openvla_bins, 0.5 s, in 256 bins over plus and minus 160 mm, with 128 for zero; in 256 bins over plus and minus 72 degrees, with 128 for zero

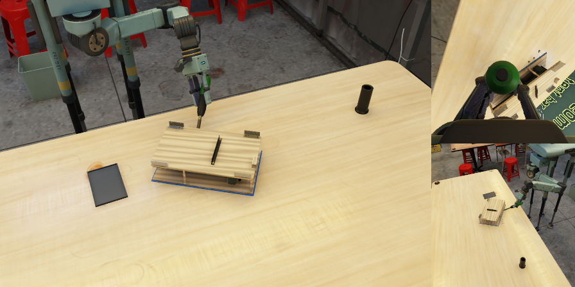R -42 -151 1432, 24 94 23, 71 -1 -70, 30. Base. Camera 1713, -3 -73 -68

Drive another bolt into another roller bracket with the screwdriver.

128 129 129 132 100 134 3 128 128 128
